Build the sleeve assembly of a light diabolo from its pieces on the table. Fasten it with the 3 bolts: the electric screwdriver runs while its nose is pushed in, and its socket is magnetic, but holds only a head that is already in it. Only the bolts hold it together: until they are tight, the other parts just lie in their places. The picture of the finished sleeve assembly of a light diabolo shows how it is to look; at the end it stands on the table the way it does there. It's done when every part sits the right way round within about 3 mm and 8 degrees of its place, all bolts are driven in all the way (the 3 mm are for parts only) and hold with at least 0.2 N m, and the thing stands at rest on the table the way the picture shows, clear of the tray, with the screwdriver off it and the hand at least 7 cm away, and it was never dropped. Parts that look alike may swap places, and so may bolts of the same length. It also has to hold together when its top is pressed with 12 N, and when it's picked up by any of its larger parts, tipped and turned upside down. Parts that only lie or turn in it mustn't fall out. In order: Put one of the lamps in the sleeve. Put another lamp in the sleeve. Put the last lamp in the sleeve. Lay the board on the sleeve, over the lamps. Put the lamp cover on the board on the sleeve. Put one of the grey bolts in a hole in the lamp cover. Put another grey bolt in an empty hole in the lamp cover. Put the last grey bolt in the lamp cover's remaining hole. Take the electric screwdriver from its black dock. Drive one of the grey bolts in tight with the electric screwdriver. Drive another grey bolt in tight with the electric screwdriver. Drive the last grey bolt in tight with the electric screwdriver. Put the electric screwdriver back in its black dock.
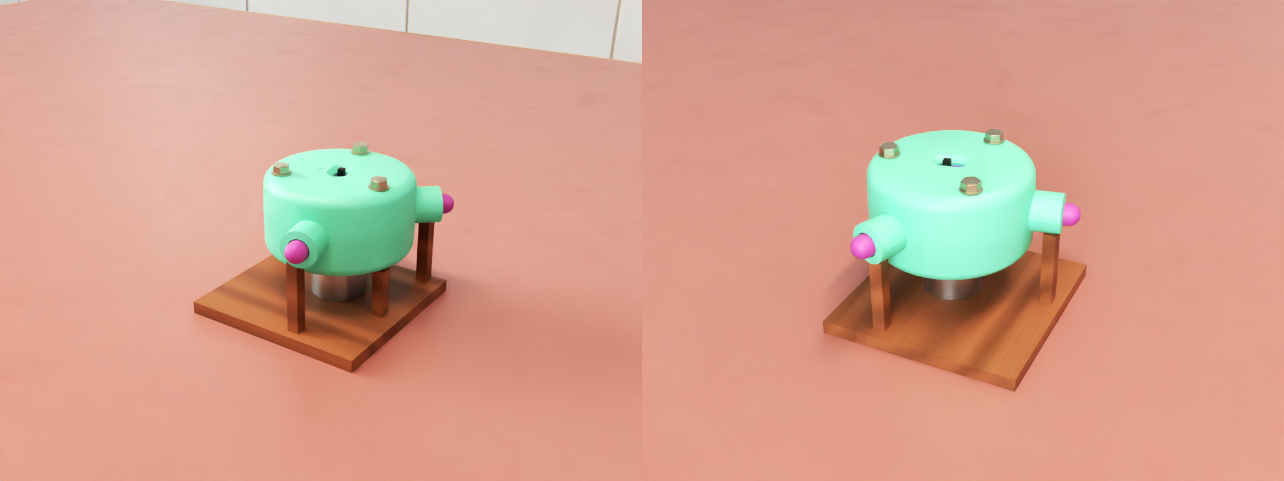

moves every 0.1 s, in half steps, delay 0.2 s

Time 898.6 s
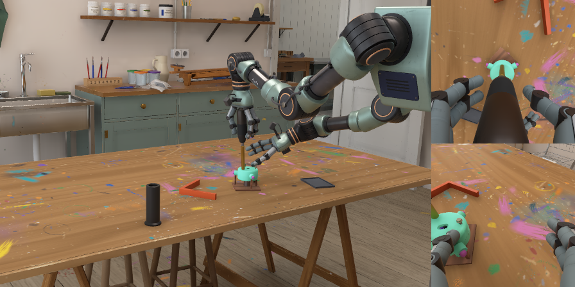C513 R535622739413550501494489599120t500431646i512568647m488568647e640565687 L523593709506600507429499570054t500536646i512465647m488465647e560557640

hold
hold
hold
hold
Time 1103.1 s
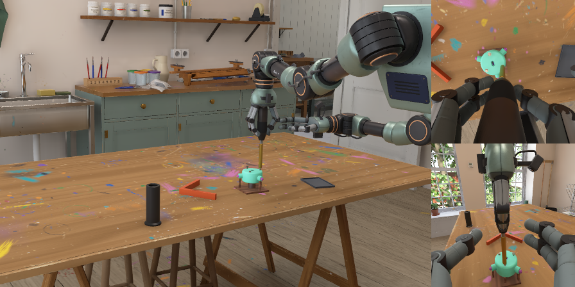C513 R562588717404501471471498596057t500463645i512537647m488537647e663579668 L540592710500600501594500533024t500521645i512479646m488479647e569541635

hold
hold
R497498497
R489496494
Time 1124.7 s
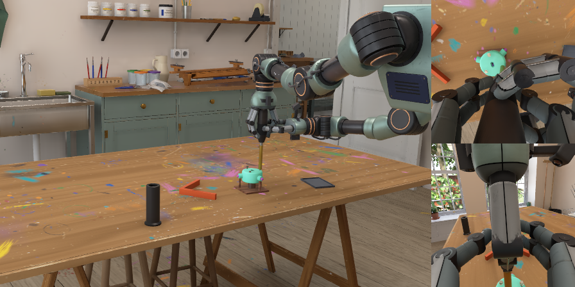C513 R541589709405499470470500595028t500479645i512524646m488525647e648571668 L540594710500600501594500533023t500520645i512480646m488480646e569541635

hold
hold
hold
hold
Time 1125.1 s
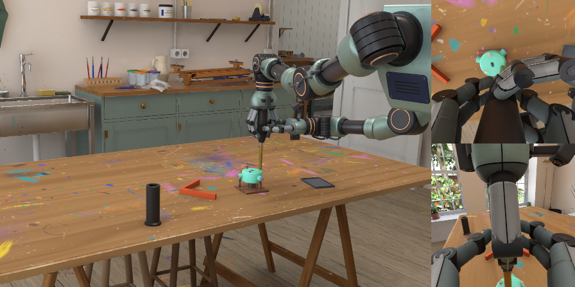C513 R541589709405499470470500595028t500479645i512524646m488525647e648571668 L540594710500600501594500533023t500520645i512480646m488480646e569541635

Rm500488497
hold
hold
hold
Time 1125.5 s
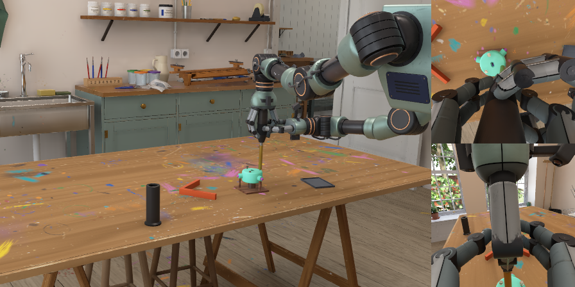C513 R541589709405499470470500595028t500479645i512524646m488525647e648571668 L540594710500600501594500533023t500520645i512480646m488480646e569541635

hold
hold
hold
hold
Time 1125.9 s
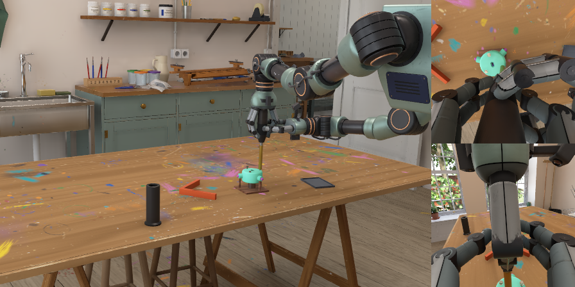C513 R541589709405499470470500595028t500479645i512524646m488525647e648571668 L540594710500600501594500533023t500520645i512480646m488480646e569541635

hold
hold
hold
hold
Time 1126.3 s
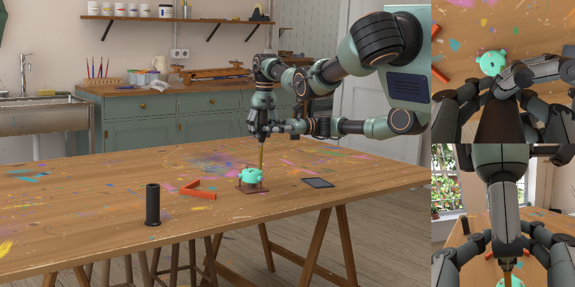C513 R541589709405499470470500595028t500479645i512524646m488525647e648571668 L540594710500600501594500533023t500520645i512480646m488480646e569541635

hold
hold
hold
hold
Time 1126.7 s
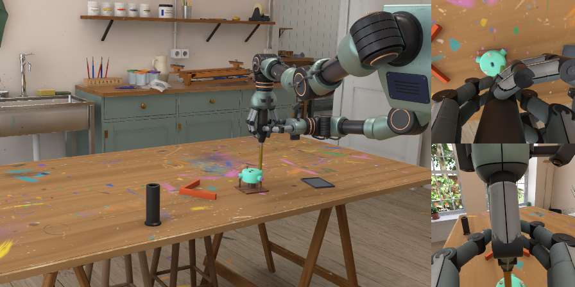C513 R541589709405499470470500595028t500479645i512524646m488525647e648571668 L540594710500600501594500533023t500520645i512480646m488480646e569541635

hold
hold
hold
hold
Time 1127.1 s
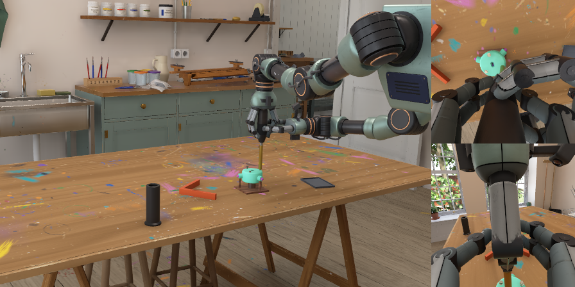C513 R541589709405499470470500595028t500479645i512524646m488525647e648571668 L540594710500600501594500533023t500520645i512480646m488480646e569541635

hold
hold
hold
hold
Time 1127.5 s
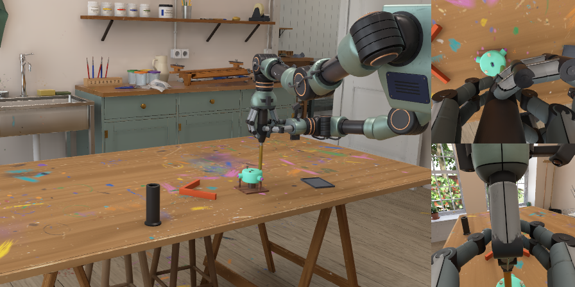C513 R541589709405499470470500595028t500479645i512524646m488525647e648571668 L540594710500600501594500533023t500520645i512480646m488480646e569541635

hold
hold
hold
hold
